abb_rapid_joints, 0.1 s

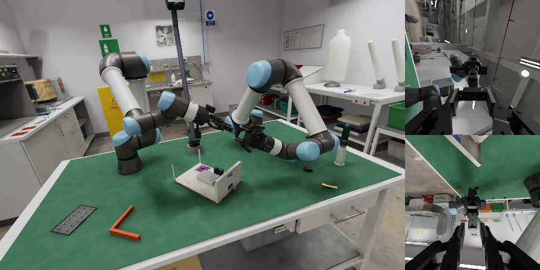R joints 19 3 122 165 41 -41, 449 53 1069, 15 85 -50, -98 17 0, 28. L joints -5 39 101 -15 33 -151, 460 117 1030, -15 -86 49, 9 49 87, 47. Camera 1167 -251 1360, -89 24 -38, 29 95 -8
T_ROB_R: MoveAbsJ [19.5,3.1,121.7,165.2,41.0,-41.4], vmax, fine, tool0;
T_ROB_R: g_MoveTo 28.4;
T_ROB_L: MoveAbsJ [-5.0,39.0,101.3,-14.9,32.9,-151.2], vmax, fine, tool0;
T_ROB_L: g_MoveTo 46.8;

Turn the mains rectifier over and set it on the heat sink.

T_ROB_R: MoveAbsJ [19.7,3.5,121.5,165.7,41.2,-41.2], vmax, fine, tool0;
T_ROB_L: g_MoveTo 37.0;
